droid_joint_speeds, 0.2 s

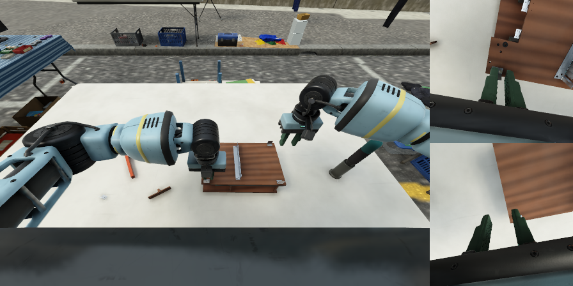R joints 97 48 -83 98 -99 89 50, 507 -269 172, 1 -1 -100, 1 100 -1, 34. L joints 92 18 -91 105 72 -88 -94, 400 23 115, 0 0 -100, -2 -100 0, 12. Torso joints 462. Base. Camera 154 0 612, 62 0 -78, 0 -100 0

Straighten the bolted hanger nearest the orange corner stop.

[0.00, 0.00, 0.00, 0.00, 0.00, 0.00, 0.00, 0.70, -0.02, 0.00, -0.02, -0.02, -0.03, 0.02, -0.01, 0.89, 0.000, 0.000, 0.000, 0.00]
